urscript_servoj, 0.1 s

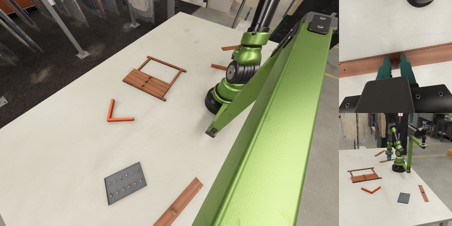R joints 52 23 -32 134 17 33 -39, 43 -289 16, 0 1 -100, -97 -26 -1, 22. Camera 19 448 528, 28 -38 -88, -80 -59 0
servoj([0.9101, 0.3940, -0.5647, 2.3413, 0.2899, 0.5836, -0.6788])
rq_move(196)

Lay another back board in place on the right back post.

servoj([0.9127, 0.3935, -0.5618, 2.3413, 0.2874, 0.5829, -0.6850])
rq_move(255)
